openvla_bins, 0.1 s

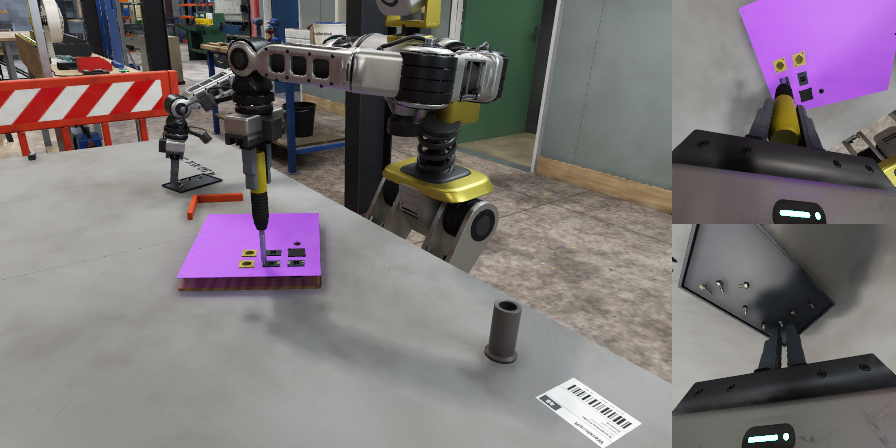R -472 -134 1491, -16 92 35, 22 38 -90, 9. L -139 -80 914, 0 92 39, 45 -35 82, 30. Base. Camera 485, 0 -92 -39

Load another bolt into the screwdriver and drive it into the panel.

128 130 129 128 128 128 22 128 128 128 128 128 128 47 128 128 128
